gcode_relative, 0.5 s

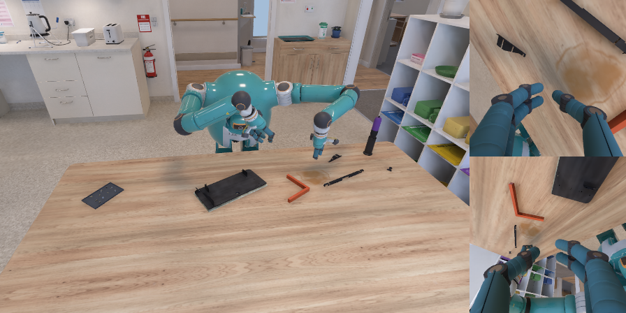R 480 71 1003, -25 48 -84, -71 -68 -18, 24, tips 0 -21 145, 12 20 147, -12 20 147. L 387 350 851, -30 16 -94, 81 -48 -34, 13, tips 0 16 145, 12 -15 147, -12 -14 147. Base. Camera 1489 -140 1586, -83 7 -55, 8 100 0

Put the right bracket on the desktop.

T1 G91 G1 X0.0 Y0.0 Z0.0 A0.0 B0.0 C0.0 S24.0
M100 (base) -8.7 39.0 2.8
